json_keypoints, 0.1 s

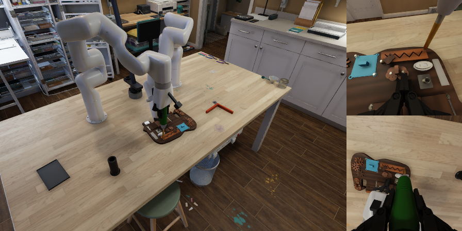R 495 -141 217, 0 0 -100, 14 -99 0, 37. L 415 -67 39, 75 -17 -64, -22 -98 0, 0. Camera 1099 -630 826, -57 53 -63, 66 75 2
{"right": {"points": [494.0, -140.8, 337.4, 490.7, -112.5, 217.4, 498.6, -168.6, 217.3]}, "left": {"points": [324.7, -46.5, 116.0, 412.7, -76.5, 39.4, 417.0, -57.0, 39.4]}}

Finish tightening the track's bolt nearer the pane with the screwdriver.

{"right": {"points": [492.1, -120.6, 353.1, 491.4, -110.2, 233.1, 494.2, -130.4, 233.1]}, "left": {"points": [325.7, -46.1, 106.2, 412.6, -76.4, 28.6, 417.1, -56.9, 28.5]}}
